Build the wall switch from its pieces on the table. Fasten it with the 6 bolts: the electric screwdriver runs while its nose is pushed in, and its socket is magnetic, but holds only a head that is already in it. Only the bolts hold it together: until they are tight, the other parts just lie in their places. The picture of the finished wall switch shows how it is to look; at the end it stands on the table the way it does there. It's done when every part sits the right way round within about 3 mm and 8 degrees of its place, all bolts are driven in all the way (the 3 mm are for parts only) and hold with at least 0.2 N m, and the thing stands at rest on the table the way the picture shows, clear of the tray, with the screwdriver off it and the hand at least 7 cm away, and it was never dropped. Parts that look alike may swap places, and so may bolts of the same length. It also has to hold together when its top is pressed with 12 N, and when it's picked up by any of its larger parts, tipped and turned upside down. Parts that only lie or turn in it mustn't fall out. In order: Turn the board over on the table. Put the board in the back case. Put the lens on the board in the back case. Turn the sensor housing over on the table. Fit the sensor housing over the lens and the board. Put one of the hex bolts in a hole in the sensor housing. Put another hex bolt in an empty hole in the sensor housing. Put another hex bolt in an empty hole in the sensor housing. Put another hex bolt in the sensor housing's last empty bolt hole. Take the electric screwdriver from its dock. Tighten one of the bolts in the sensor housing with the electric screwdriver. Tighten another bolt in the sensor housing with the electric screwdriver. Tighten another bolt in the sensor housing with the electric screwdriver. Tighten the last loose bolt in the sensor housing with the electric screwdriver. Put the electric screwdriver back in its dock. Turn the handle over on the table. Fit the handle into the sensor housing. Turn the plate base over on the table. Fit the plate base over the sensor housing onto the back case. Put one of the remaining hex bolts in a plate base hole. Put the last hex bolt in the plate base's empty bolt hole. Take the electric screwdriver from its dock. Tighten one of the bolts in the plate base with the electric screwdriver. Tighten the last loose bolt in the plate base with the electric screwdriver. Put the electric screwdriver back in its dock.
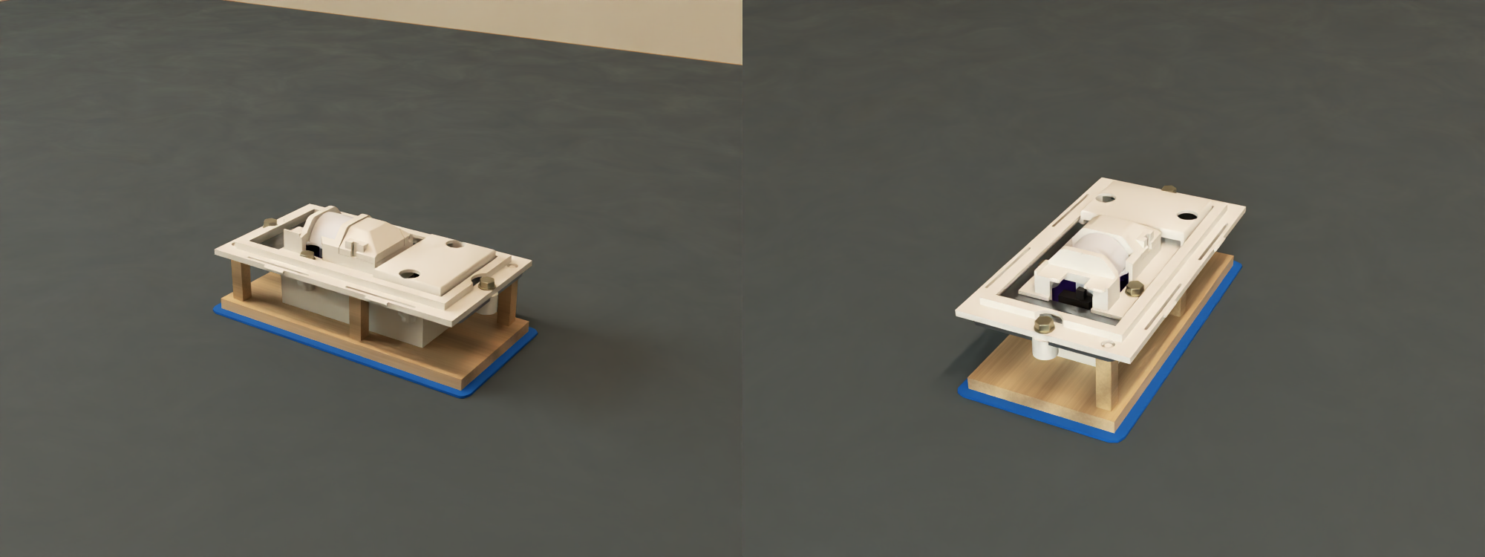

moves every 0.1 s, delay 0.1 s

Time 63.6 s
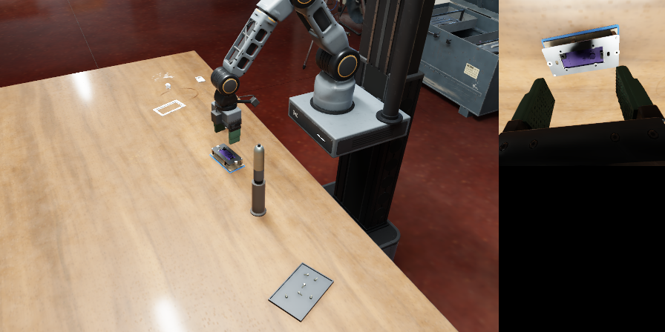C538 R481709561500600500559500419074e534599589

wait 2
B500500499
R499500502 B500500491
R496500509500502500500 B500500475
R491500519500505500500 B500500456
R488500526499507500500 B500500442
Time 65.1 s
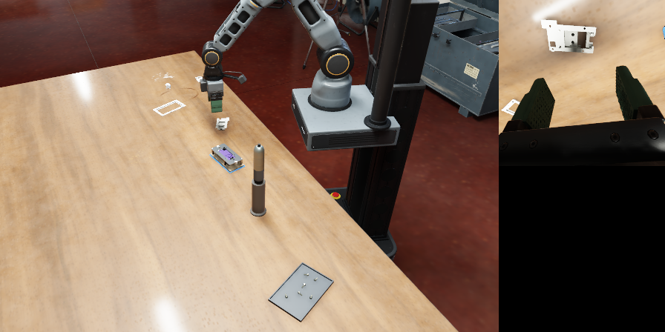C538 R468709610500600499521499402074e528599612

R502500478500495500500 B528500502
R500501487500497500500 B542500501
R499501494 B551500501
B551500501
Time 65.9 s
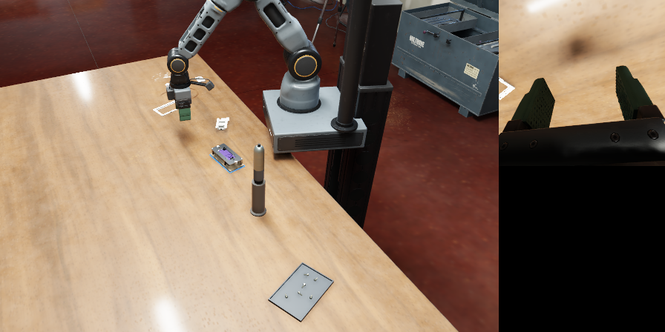C538 R440709597500600499529499404074e500599605

hold
hold
hold
hold
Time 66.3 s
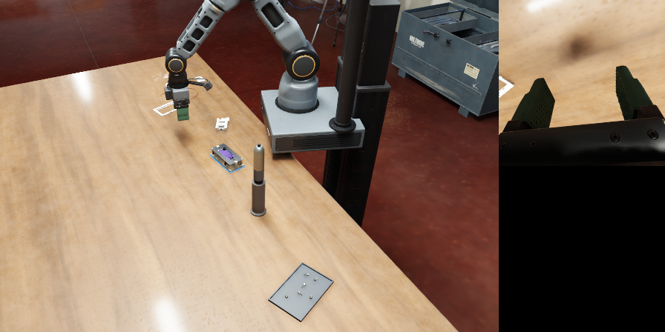C538 R439709597500600499529499404074e499599605

hold
hold
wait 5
R500500500500500500497
R494501505500502500500
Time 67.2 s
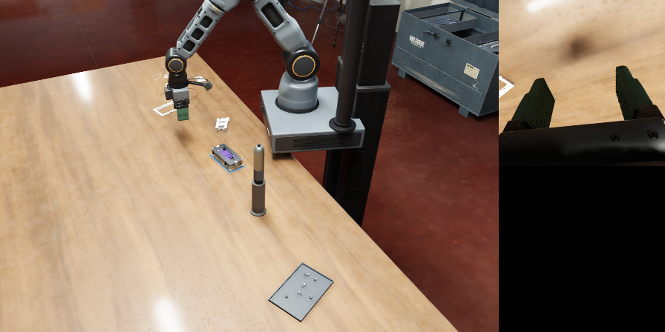C538 R439709597500600499528499404074e499599605

R486501513500505500500
R476502524500509500500
R468503533500512500497
R466504540500513500500
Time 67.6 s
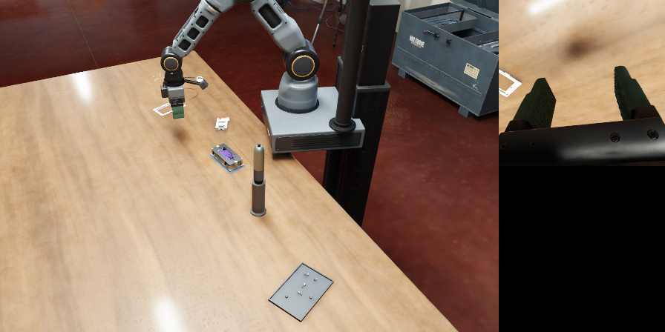C538 R434709602500600499521499402071e495601607

R467505545500514500497
R470505549501515500500
R473506551501515500497
R477506552500514500500
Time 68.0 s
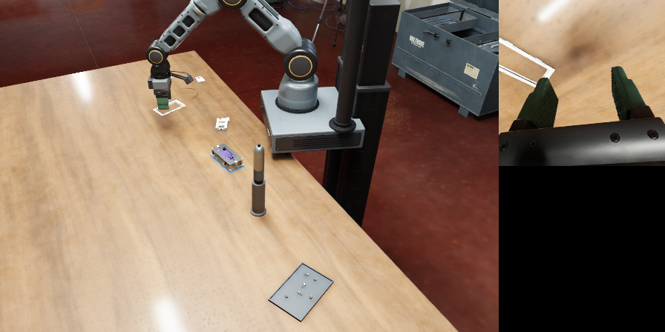C538 R420711621500600499501499400065e486609615

R480505553500514500497
R484506554501514500500
R488507554501514500497
R492507556500513500500
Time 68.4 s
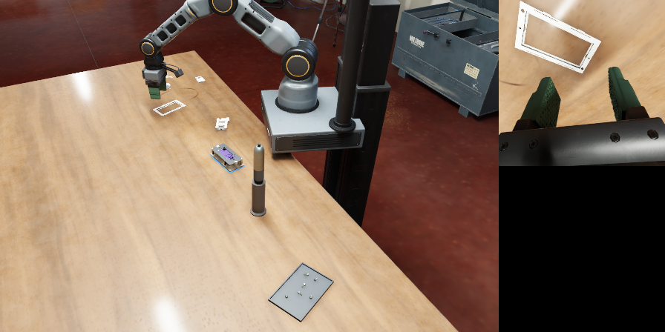C538 R411714646501600500477500403056e480621629

R495507557500513500497
R499508558501514500500
R501509557501514500497
R504508551501512500500
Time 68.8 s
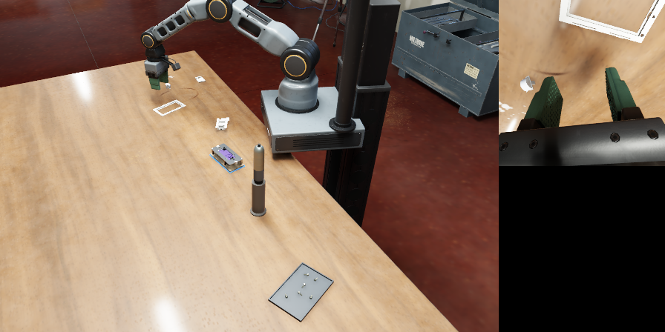C538 R409717667501600499461500408053e478628638

R506506546500511500497
R506504535500509500500
R505502524501506500497
R503501513
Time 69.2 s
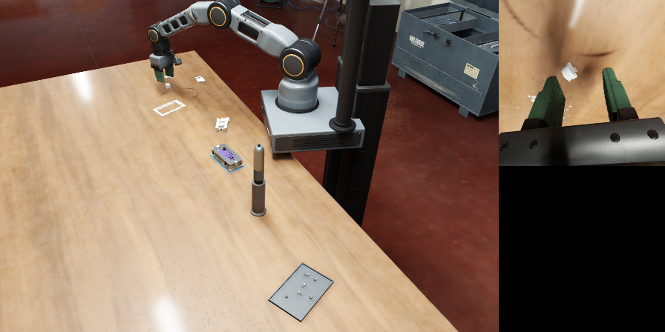C538 R411720687501600499446500416047e479638648

hold
hold
hold
R500499500
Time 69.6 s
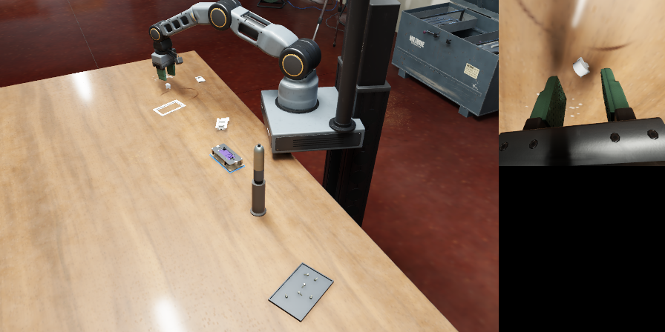C538 R412720690501600500444501417044e479639649

hold
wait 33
R499500498498503502497
R496500492494510505500
R493498487490518508500
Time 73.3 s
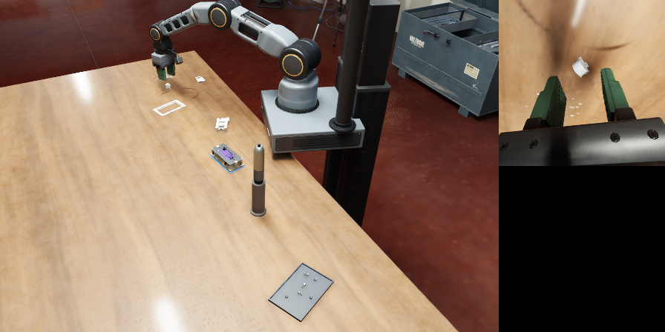C538 R412720689499600498442498419043e479638649

R490496482486526511497
R488494481482532512500
R487493483480535512497
R488493487480536511500
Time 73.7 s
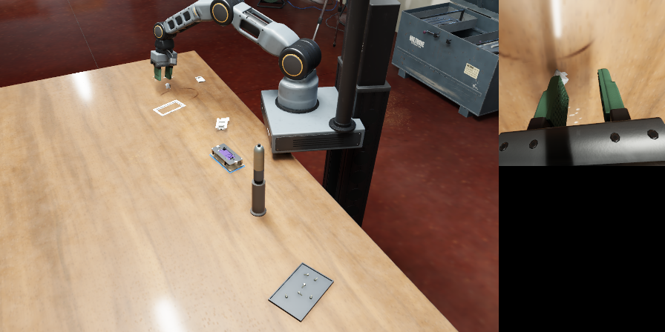C538 R408718682480596481417473451035e482633650

R489493490480537510497
R490493495480537508500
R492495499479538506500
R495496503480537505500
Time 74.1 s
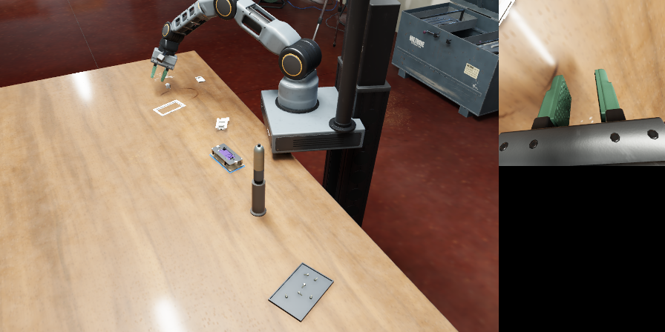C538 R403715678454585473411455511032e485628651

R497498507480537504500
R499500510480538503500
R503503513480538502500
R507506514480537502500
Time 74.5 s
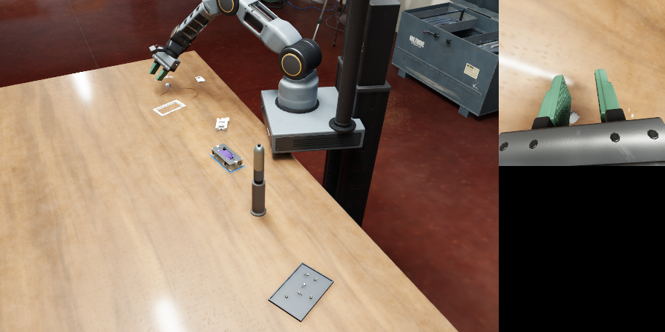C538 R402715681438576478431461561032e487626651

R511508515480537501500
R513509515481535500500
R514510514483532499500
R514511511487526498500
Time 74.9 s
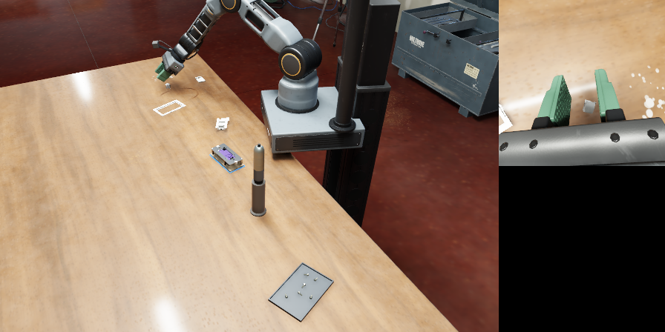C538 R406718687429571494475484596032e489624652

R511508507491518499500
R507505504494511499500
R503502502
hold
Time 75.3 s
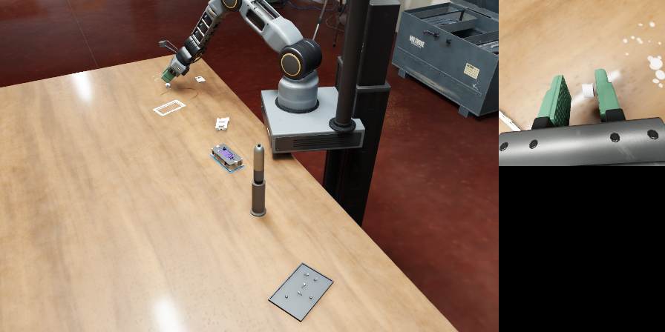C538 R410721690430572503504500600032e490624653

hold
hold
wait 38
R500504500
R501511501
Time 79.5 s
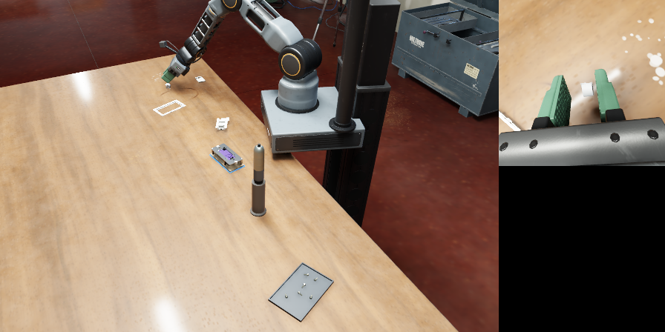C538 R410721690431572503505500600032e490624653

R501517502500499501500
R501518502
R501513501
R500506500
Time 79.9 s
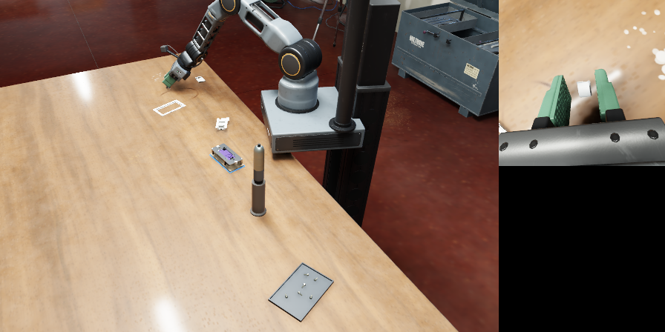C538 R411727691430571503504500600032e489628655

hold
hold
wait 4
R500501500501500499500
R500502500
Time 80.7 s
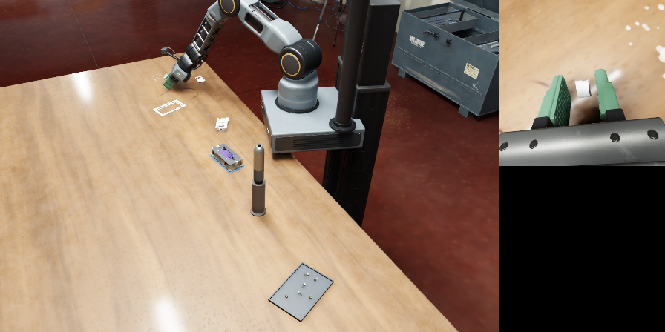C538 R411729691430571503504500600032e488629655

R499503500
hold
R500502500
R500502500
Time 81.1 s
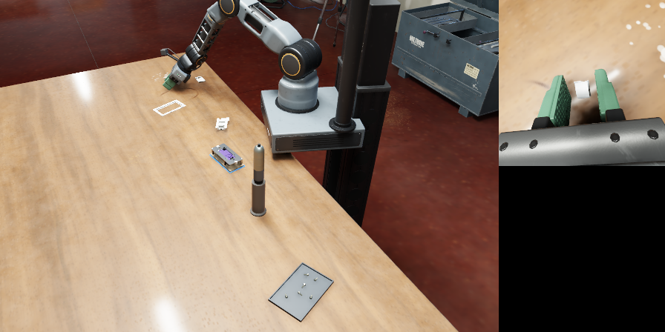C538 R411730691431572503504499600032e488630655

R500503500
R500500500
hold
hold
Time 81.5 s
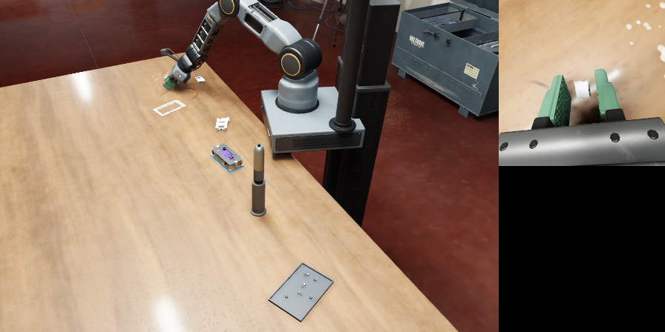C538 R411730691430572503504499600032e488630655

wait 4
R500499500
R500498500
R500497500500500501497
hold
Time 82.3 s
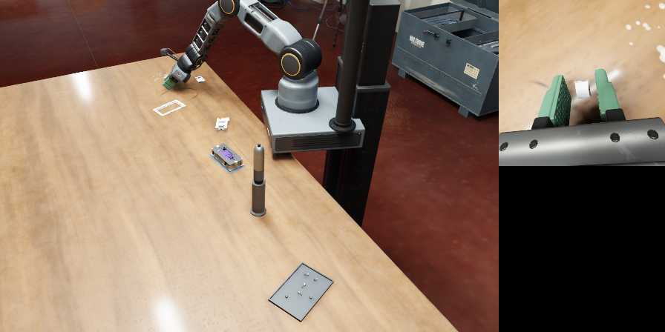C538 R411730691430572504504499600032e488629655

hold
hold
R500500500500500500497
hold
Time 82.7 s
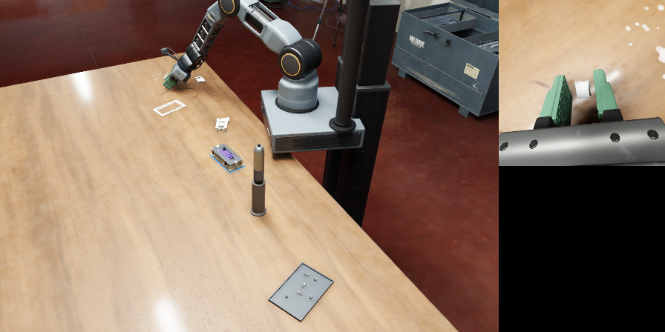C538 R411729691430571504504499600026e488629655

R500500500500500500497
hold
R500500500500500500497
hold
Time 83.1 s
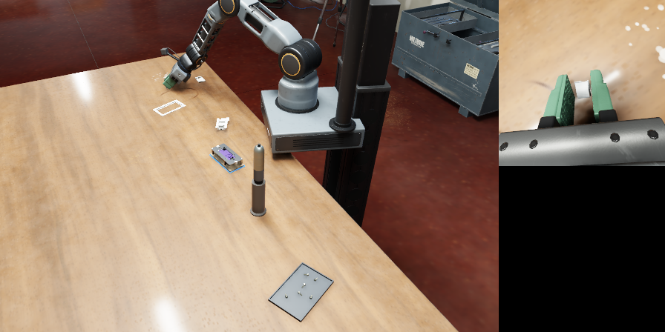C538 R411729691430571504504499600020e488629655

R500500500500500500497
hold
R500500500500500500497
hold
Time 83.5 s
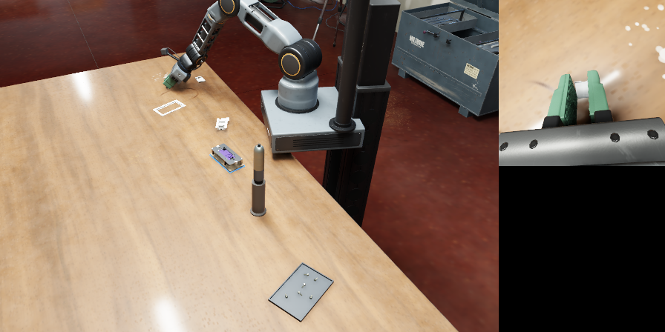C538 R411729691430571504504499600014e488629655

R500500500500500500497
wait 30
R500496500
R500485500
R498474495500498499500
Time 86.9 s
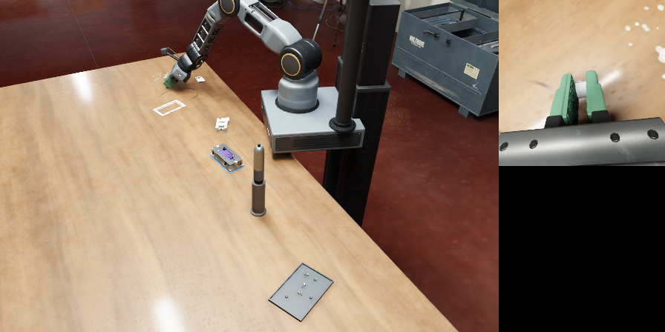C538 R411728691430571504504499600013e489627655

R494467482503492499500
R490468466505486499500
R487475453508480498500
R487483446509476498500
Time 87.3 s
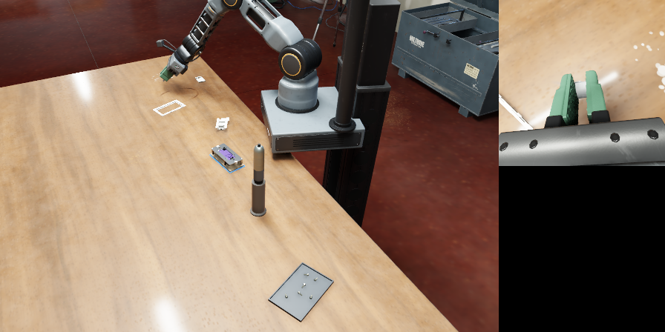C538 R408717684431572499494495600013e490620650

R490488443510474498500
R494489441510474498500
R497490439510473499500
R500491441510473499500
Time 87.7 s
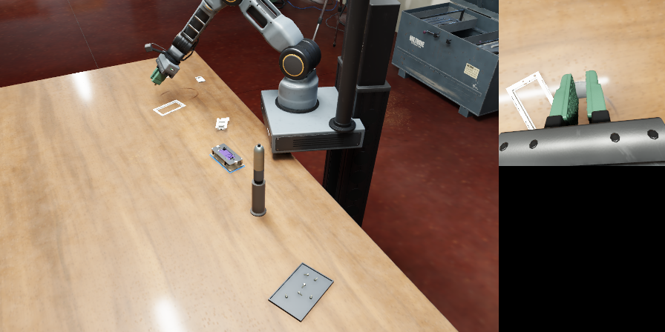C538 R404710657437576484454480587013e489612637

R504491440510472499500
R508491439510472499500
R512493440511472499500
R516496442511471499500
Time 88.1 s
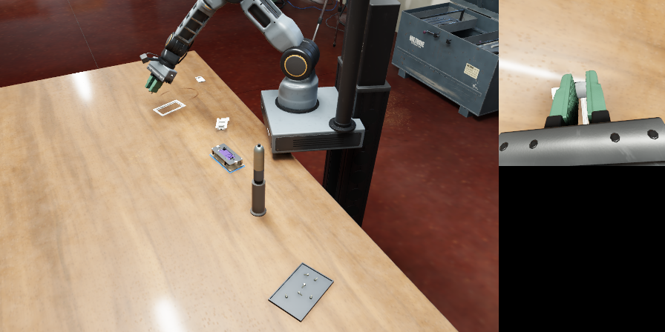C538 R406707634446579473427471562013e490608629

R519497443511470499500
R521497446511470500500
R525497447511469500500
R530499449511468500500
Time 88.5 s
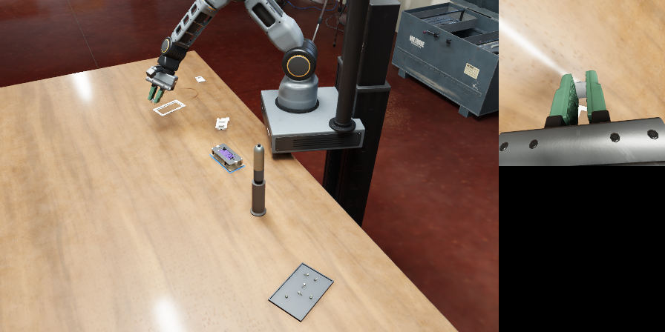C538 R415705608461586466408464513013e494602616

R533500450511466501500
R536500451511465501500
R539501454512465501500
R543502457512463501500
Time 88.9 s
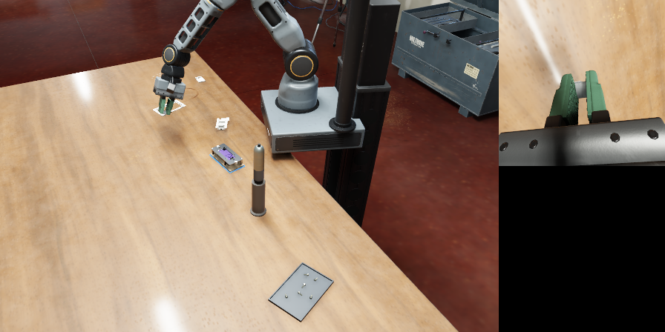C538 R427705589476590465412464468013e499599609

R546505460512461502500
R547507464512460502500
R548508468512458502500
R549508473512457502500
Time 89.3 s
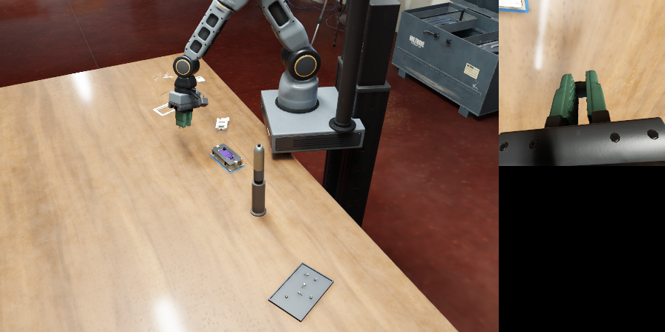C538 R449707570492596475453474416013e507595598

R549510478512457503500
R548511482511456503500
R547511486510455502500
R544512490510458502500
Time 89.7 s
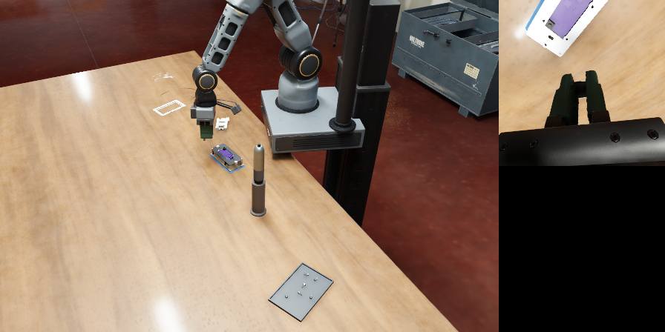C538 R467711562499599488507488401013e512594593

R536516494508465502500
R525521496505474501500
R513522498502487500500
R506518500501496500500
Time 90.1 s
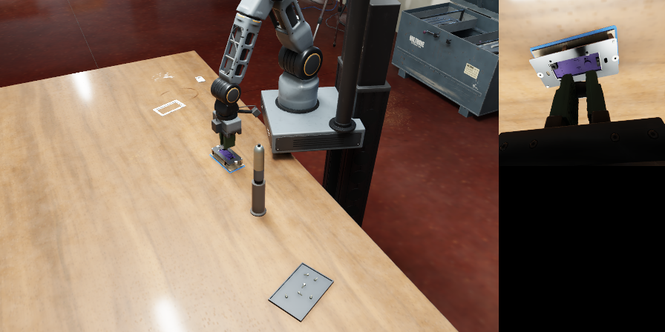C538 R482717559500600499556500417013e515594587

R501509501
hold
R500500500
hold
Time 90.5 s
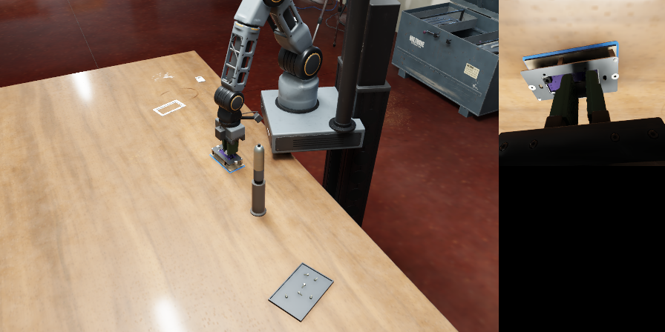C538 R484722559500600500559500419013e512597584

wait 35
R501501500
R502502500499500499500
R501503500
R500504500
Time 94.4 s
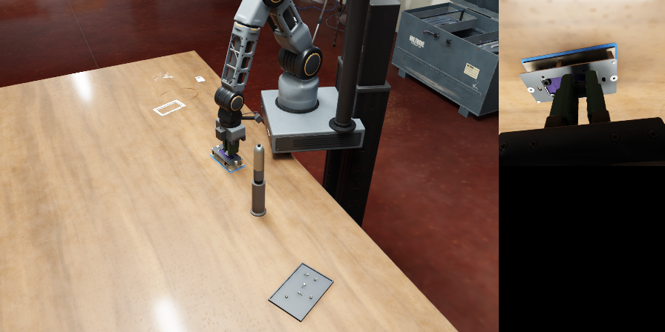C538 R484723559501600500559499419013e512597583

R500504499
R500503499
R500502500
R500500500
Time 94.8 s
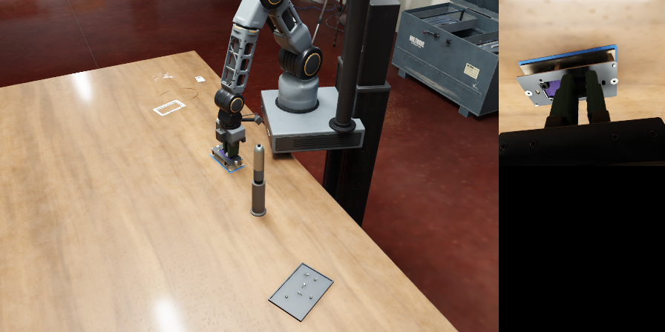C538 R484724559501600499559499419013e511598583

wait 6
R500500500500500500509
hold
hold
hold
hold
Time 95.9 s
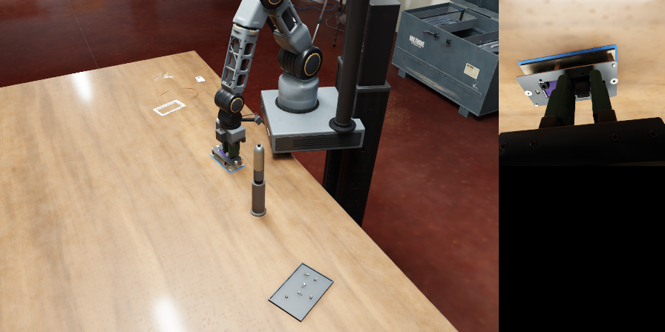C538 R484724559501600499559499419022e511598582

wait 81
R500498500
R500491501
R500483501
R500476500
